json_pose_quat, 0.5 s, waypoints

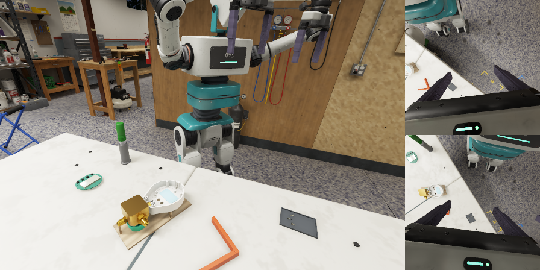R 364 -90 514, -1 0 -100, -1 100 0, 128. L 378 229 483, 0 0 -100, 0 100 0, 128. Base. Camera 902 -573 540, -76 46 -45, 49 87 4
{"right": {"position": [0.364, -0.090, 0.514], "rotation": [0.003, 0.006, -1.000, -0.001], "gripper": 0.128}, "left": {"position": [0.378, 0.229, 0.483], "rotation": [0.002, 0.002, -1.000, 0.000], "gripper": 0.128}, "base": [0.000, 0.000, 0.000]}

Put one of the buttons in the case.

{"right": {"position": [0.360, -0.096, 0.515], "rotation": [0.004, -0.003, -1.000, -0.001]}, "left": {"position": [0.379, 0.224, 0.484], "rotation": [0.000, -0.006, -1.000, -0.002]}, "base": [0.026, 0.000, -0.022]}
